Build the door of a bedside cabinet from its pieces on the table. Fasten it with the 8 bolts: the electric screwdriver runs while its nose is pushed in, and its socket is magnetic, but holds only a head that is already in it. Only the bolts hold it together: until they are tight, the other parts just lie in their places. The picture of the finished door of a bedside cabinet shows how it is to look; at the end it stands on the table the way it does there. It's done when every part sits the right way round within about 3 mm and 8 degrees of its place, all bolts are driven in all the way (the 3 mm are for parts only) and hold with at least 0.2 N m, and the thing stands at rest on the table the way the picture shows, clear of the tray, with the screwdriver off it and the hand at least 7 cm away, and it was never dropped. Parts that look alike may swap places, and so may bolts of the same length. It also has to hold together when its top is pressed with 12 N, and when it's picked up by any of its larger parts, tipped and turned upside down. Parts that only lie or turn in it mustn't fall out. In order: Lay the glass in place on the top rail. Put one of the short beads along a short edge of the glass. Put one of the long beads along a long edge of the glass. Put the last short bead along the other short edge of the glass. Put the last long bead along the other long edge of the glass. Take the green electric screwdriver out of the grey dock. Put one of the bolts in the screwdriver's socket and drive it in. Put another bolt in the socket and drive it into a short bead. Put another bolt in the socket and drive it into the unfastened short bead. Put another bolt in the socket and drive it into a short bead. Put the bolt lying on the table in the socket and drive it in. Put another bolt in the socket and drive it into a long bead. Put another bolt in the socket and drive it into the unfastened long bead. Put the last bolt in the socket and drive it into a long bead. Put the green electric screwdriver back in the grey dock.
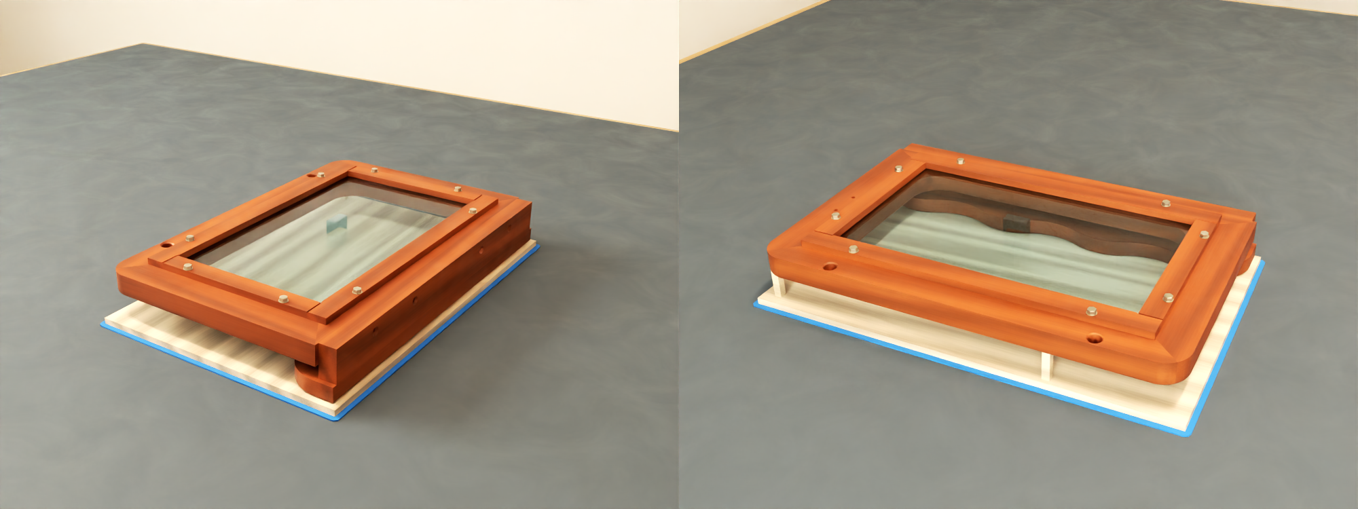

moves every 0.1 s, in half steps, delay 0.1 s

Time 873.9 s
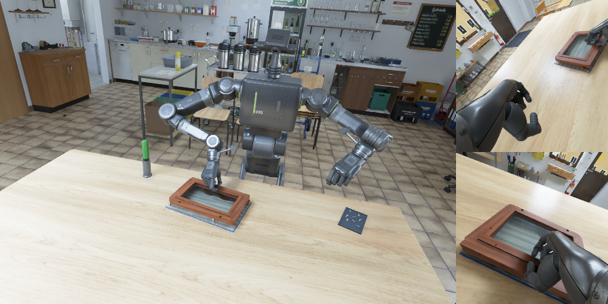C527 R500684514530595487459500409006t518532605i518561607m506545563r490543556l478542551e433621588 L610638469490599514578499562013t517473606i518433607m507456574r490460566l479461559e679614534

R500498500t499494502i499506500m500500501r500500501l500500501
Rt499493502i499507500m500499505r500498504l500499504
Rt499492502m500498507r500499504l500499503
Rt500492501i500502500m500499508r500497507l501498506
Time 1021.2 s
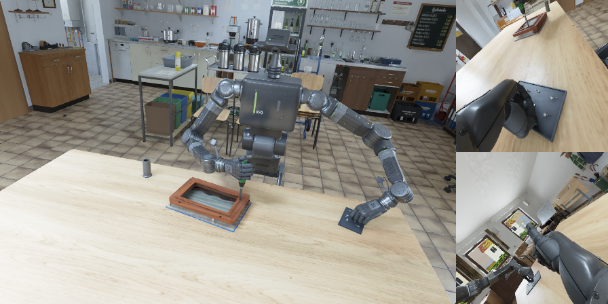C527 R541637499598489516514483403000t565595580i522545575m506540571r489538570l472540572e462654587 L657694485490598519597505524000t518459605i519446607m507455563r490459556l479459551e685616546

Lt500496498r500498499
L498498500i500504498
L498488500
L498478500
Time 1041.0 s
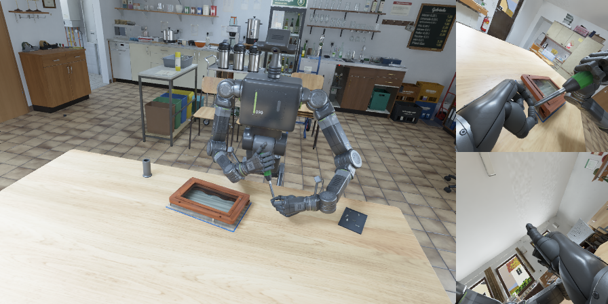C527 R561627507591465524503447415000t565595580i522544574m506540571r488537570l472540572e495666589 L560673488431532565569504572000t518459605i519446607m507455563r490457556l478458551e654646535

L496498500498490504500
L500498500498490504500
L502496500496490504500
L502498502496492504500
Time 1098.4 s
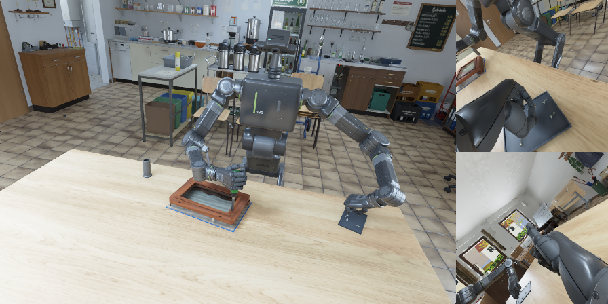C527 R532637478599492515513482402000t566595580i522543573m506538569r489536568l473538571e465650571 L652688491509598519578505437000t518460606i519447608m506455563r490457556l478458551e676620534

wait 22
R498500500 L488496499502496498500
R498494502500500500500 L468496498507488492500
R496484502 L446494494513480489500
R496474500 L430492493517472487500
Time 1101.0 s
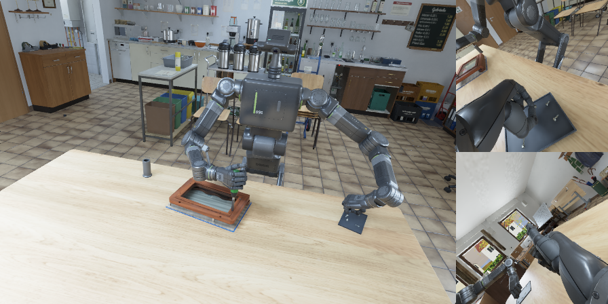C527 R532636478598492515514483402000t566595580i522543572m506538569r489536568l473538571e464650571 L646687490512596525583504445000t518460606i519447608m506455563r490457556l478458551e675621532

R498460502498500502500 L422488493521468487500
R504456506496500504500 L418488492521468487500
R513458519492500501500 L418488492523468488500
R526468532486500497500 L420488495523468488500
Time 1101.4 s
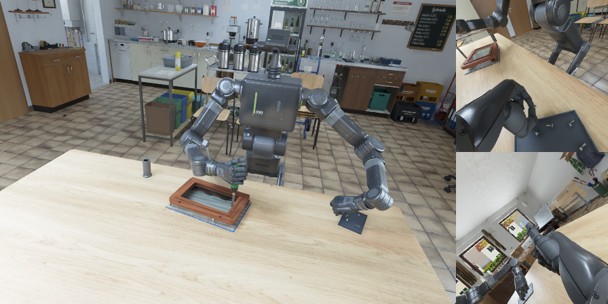C527 R533629479599493515514480403000t566595580i522543572m506538569r489536568l473538571e462648570 L633686489513591539592503462000t518460606i519447608m506455563r490457556l478458551e668626528

R539478545480500495500 L420488495525468490500
R546484553478500493500 L420488495525466492500
R548488555479500491500e536534533 L422490495524466494500
R548490555479500489500 L424490495524468496500
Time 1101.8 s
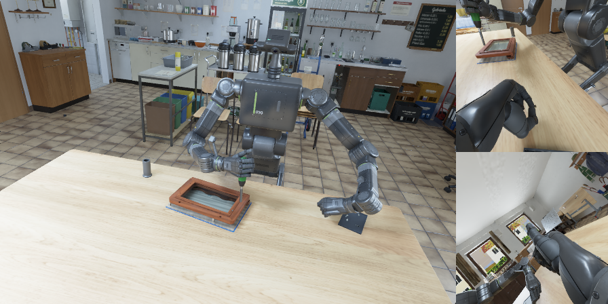C527 R541626488598490516512468406000t566595580i522543572m506538569r489536568l473538571e468654576 L617683489508582556599502483000t518460606i519447608m506455563r490457556l478458551e661630524

R548492555479500487500 L422490495524468496500
R548492555479498487500 L422488495524468498500e473512488
R546492553481498487500 L422490495524466500500
R543490551483498485500 L424490495526466502500
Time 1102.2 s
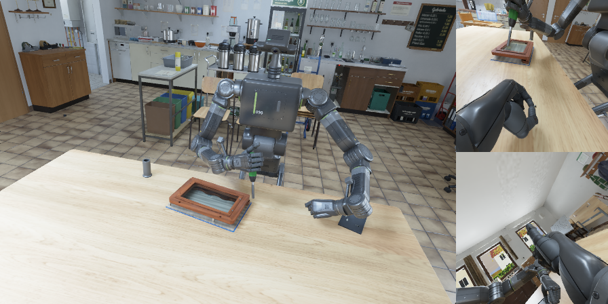C527 R551625498597484518509454411000t566595580i522543572m506538569r489536568l473538571e478661582 L602681488496572570600501505000t518460606i519447608m506455563r490457556l478458551e655633521

R539492545487500485500 L424492495526468502500
R535496541487498487500e546518525 L426492495526468502500t502494497
R532502532489498489500 L426492495524468504500
R526506524491498489500 L428492495524466506500
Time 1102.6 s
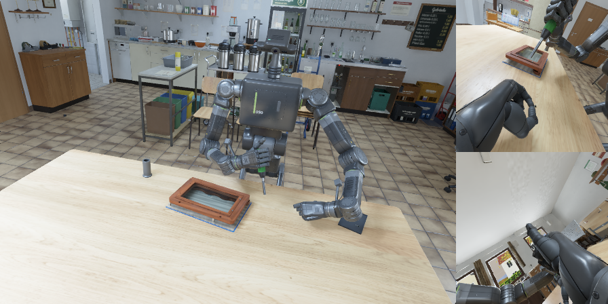C527 R558624506595476521505447416000t566595580i522543572m506538569r489536568l473538571e488665588 L587679487479558578596499526000t518460606i519447608m506455563r490457556l478458551e650637522

R521508515 L426492497524466508500
R515510509496500496500 L426492497525466510500
R510510505496500498500 L424492497523468512500t501494496
R506508500 L424492499523468512500
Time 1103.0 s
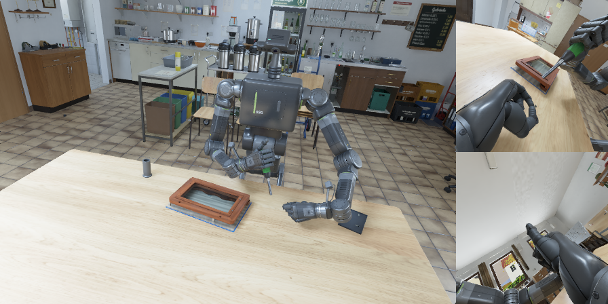C527 R562626508594473522503444417000t566595580i522543572m506538569r489536568l473538571e493666589 L572677486459543580589499546000t519460606i519447608m506455563r490457556l478458551e646642525

R502506498 L432494499519470511500
R500504498 L444496500515476509500
R500502500 L464496502510484507500e495512512
R498502500 L482498501
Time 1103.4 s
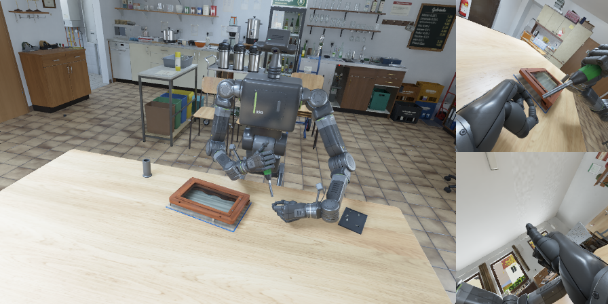C527 R562627507594473522503444417000t566595580i522543572m506538569r489536568l473538571e494666589 L560676485443531576580498560000t519460606i519447608m506455563r490457556l478458551e643647528

L494498502
hold
hold
hold
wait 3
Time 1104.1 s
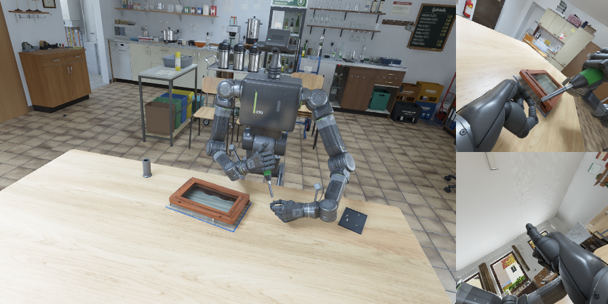C527 R562628507594473522503444417000t566595580i522543572m506538569r489536568l473538571e495666589 L560676485443531576580498561000t519460606i519447608m506455563r490457556l478458551e643647528

Lt500494496
hold
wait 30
Li501504498
hold
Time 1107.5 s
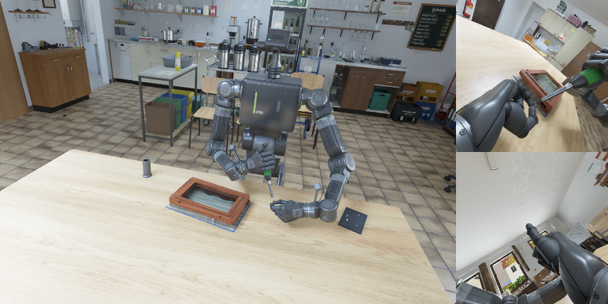C527 R562628507594473522503444417000t566595580i522543572m506538569r489536568l473538571e495666589 L560676485443531576580498561000t518460606i519447608m506455563r490457556l478458551e643647528

hold
hold
hold
hold
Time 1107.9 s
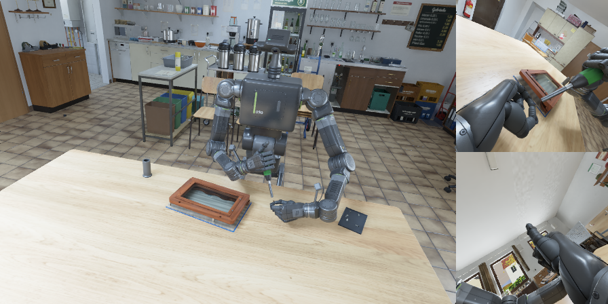C527 R562628507594473522503444417000t566595580i522543572m506538569r489536568l473538571e495666589 L560676485443531576580498561000t518459606i519447608m506455563r490457556l478458551e643647528

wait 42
L494492502502504496500
L490484501505510492500
L488482499505516488500
L490486499505520488500
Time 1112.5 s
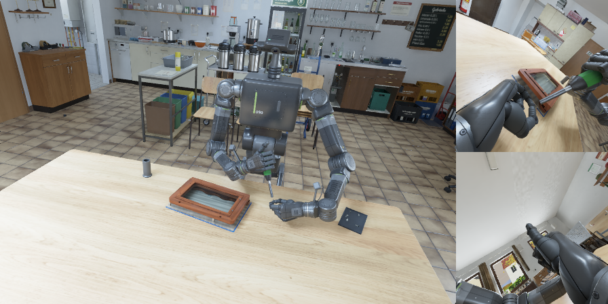C527 R562628507594473522503444417000t566595580i522543572m506538569r489536568l473538571e495666589 L559674486448532580583494556000t518459606i519447608m506455563r490457556l478458551e642645525

L494488502505518490500
L498488504504514494500
L498490504
hold
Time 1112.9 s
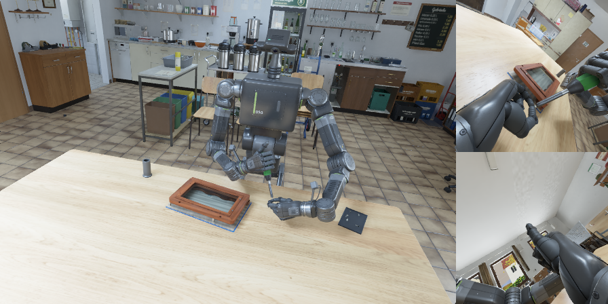C527 R562628507594473522503444417000t566595580i522543572m506538569r489536568l473538571e495666589 L559672486458531585587489548000t518459606i519447608m506455563r490457556l478458551e639642521

L498494504
L498494504500500498500
L498494506500504498500
L498496506502506496500
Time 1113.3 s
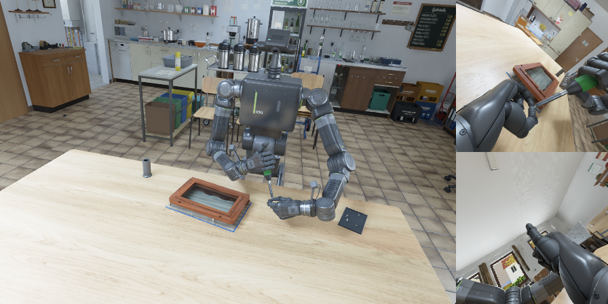C527 R562628507594473522503444417000t566595580i522543572m506538569r489536568l473538571e494666589 L559672486459532585587488547000t517459606i519447608m506455563r490457556l478458551e639642521

L498496502502508496500
L496496500502510496500t501494496
L496496498502510496500
L496496500502510496500t501495497
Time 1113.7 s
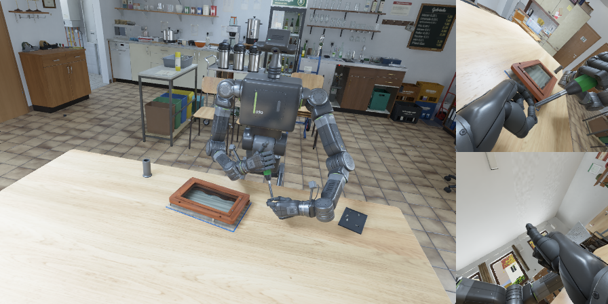C527 R562628507594473521503444417000t566595580i522543572m506538569r489536568l473538571e494666589 L558671486465531588590485541000t518457604i519447608m506455563r490457556l478458551e636641518

R500496502 L498500500502510496500t501497499i501505497
L500498500502510496500i501506497
R500498502 L500498502500498500500t501496499
R498498502
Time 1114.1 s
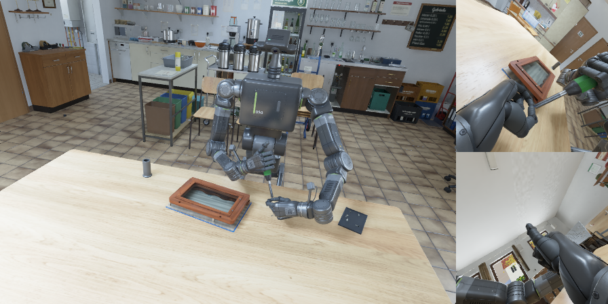C527 R562628507594473522503444417000t566595580i522543572m506538569r489536568l473538571e495666589 L559671486469530590591483537000t518458605i520449607m506455563r490457556l478458551e633640516

L500498504
Lt501495498i501505497
hold
hold
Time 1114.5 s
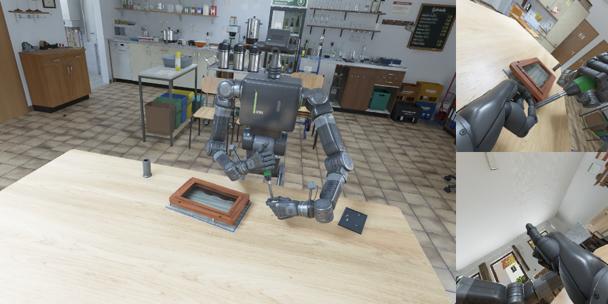C527 R562628507594473522503444417000t566595580i522543572m506538569r489536568l473538571e495666589 L559672486467530589590483539000t518457606i520449608m506455563r490457556l478458551e634640517

hold
Li500506497
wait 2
Rl500500497 Lt501495497
Lt501494497
hold
Rm500502495
hold
Li501506496
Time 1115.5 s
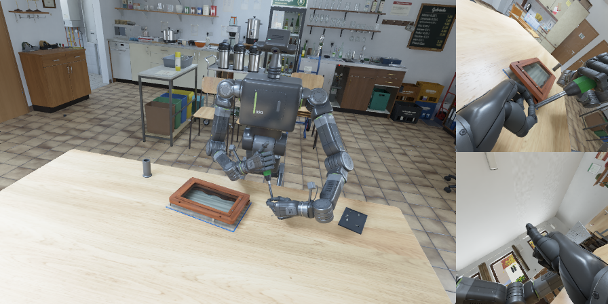C527 R562628507594473522503444417000t566595580i522543572m506538569r489536568l473537570e495666589 L559671486467530589591483539000t518458606i520449608m506455563r490457556l478458551e634640517

hold
hold
hold
hold
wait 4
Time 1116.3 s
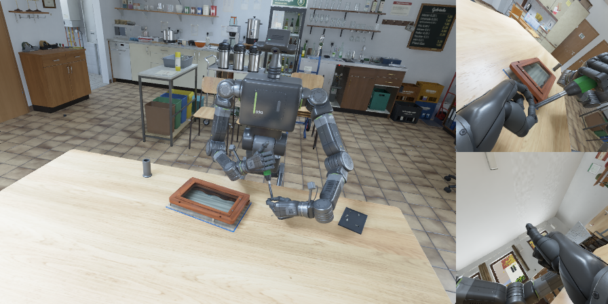C527 R562628507594473521503444417000t566595580i522543572m506538569r489536568l473537571e494666589 L559672486467530589591483539000t518457606i521449608m506455563r490457556l478458551e634640517

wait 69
R498496502
R491484507
R479472509500504504500
R456468503503510508500
R434474491509518515500
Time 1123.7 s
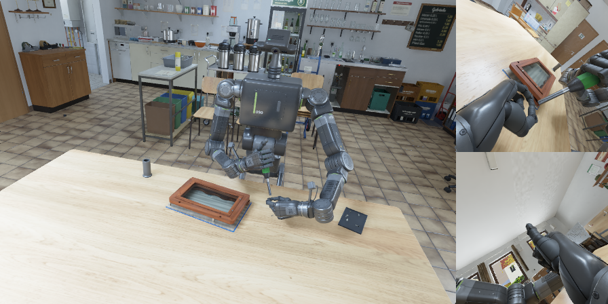C527 R559624507595475519502445416000t566595580i522543572m506538569r489536568l473537571e491666591 L559671486467530589591483539000t518457606i521449608m506455563r490457556l478458551e635640517

R417480484515524517500
R407482480519528517500
R405484477521530513500e404466529
R403484477521530511500
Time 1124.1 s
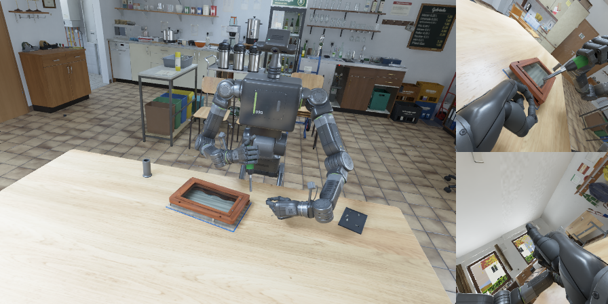C527 R542622503599484499492455411000t566595580i522543572m506538569r489536568l473537571e474661596 L558671486467530589591483539000t518457606i521449608m506455563r490457556l478458551e635640517

R405484477523528510500
R407482480524528508500
R411484480524526504500
R413486482524526502500
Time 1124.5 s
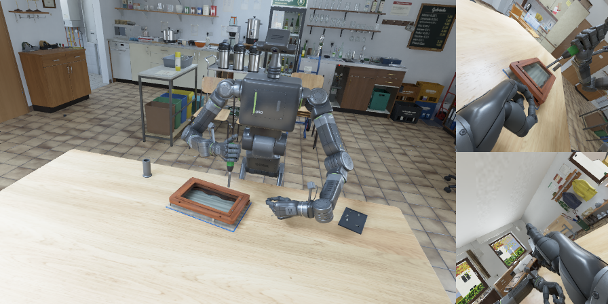C527 R524620497597490479477469408000t566595580i522543572m506538569r489536568l473537571e456651601 L558671486467530589590483539000t518457606i521449608m506455563r490457556l478458551e634640517

R425488485520522499500
R439490488516518499500
R457494491512514499500
R468496492508510499500
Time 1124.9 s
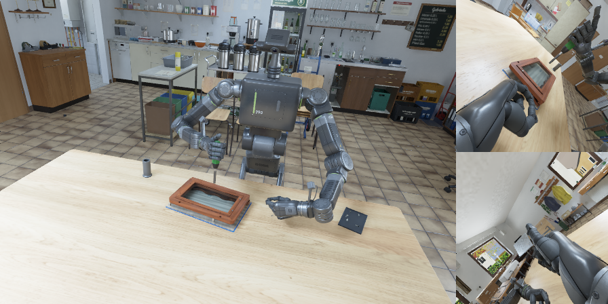C527 R511618494594492466465480408000t566595580i522543572m506538569r489536568l473537571e445641604 L558671486467530589590483539000t518457606i521449608m506455563r490457556l478458551e634640517

R482496497504506500500
hold
R500498502502502502500
hold
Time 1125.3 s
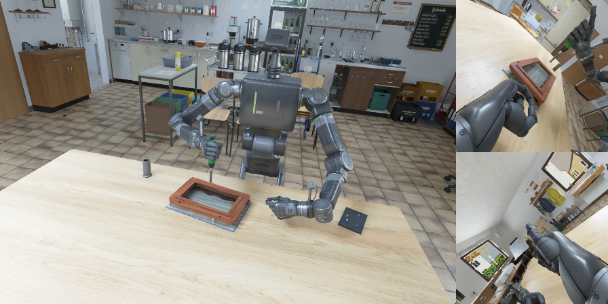C527 R508618493593493463462482409000t566595580i522543572m506538569r489536568l473537571e443639604 L558671486467530589590483539000t518457606i521449608m506455563r490457556l478458551e634640517

hold
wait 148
L504498500498500500500t500496498i499504497
L520500497492504497500t500495497i499505496
L542502495486508497500t500496498i499504497
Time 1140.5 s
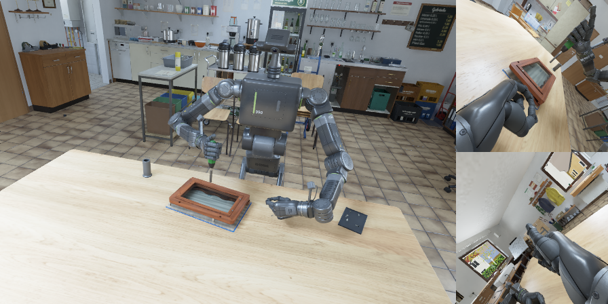C527 R508618493593493463462483409000t566595580i522543572m506538569r489536568l473537571e443638604 L559672486467531589591483539000t517457606i520449608m506455563r490457556l478458551e635640517

L569502493478512494500t501495498i501506497
L589504490472516492500
L603502487466518492500t501497498i501503497m500500502r500501502l500501501
L607504487464520492500t501500500i500500499m500502507r500501504l501502505
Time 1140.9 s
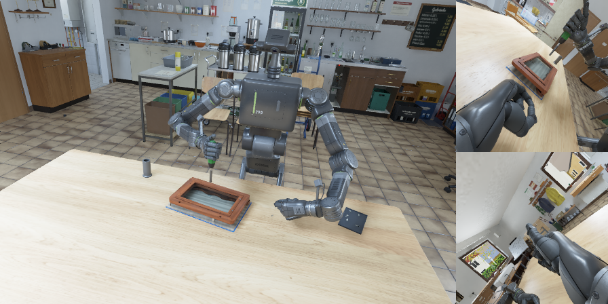C527 R508618493593493463462483409000t566595580i522543572m506538569r489536568l473537571e443638604 L575673484478548585593485533000t517457606i519449608m506455563r490457556l478458551e643636517

L609504487464520494500t501505501i500495500m500501510r500503507l501503506
L607506485464520494500t501504501i500497500m500501508r500502508l501502506
L607506485464520496500t500506501i499495500m500500505r500501505l500501504e555468510
L609506483462520497500t500503500i499498500m500500502r500500502
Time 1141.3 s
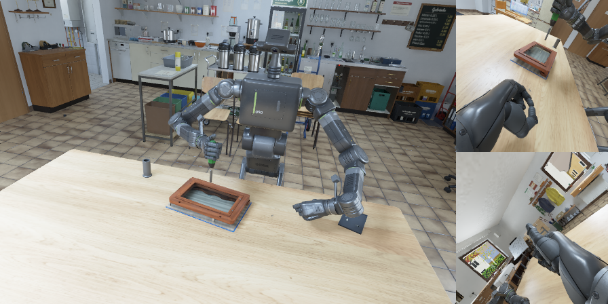C527 R508618493593493463462483409000t566595580i522543572m506538569r489536568l473537571e443638604 L596676480490568573596489524000t518461607i519444608m506457573r490460565l479461558e653631518

L611506486462520497500t500503500i499497500m500500502r500500501l500500502
L609508487462520499500t500502500r500500501l500500501
L609510489464520500500t500502500i500498500
L609512489464520502500t500502500i500498500
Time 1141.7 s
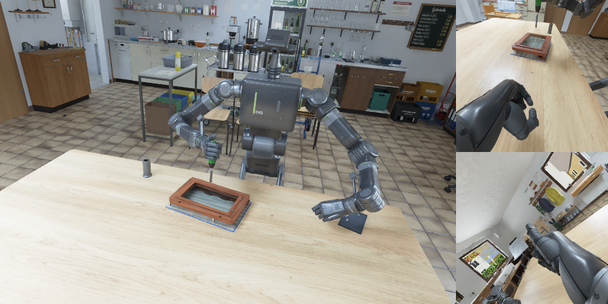C527 R508618493593493463462483409000t566595580i522543572m506538569r489536568l473537571e443638604 L615678477498582556599492515000t517464607i518442608m507457575r490460566l479461560e663626523

L611510486464520504500
R500498500 L611510486464520504500t500502500
L607508485464518506500t500501500
L599512489468516506500
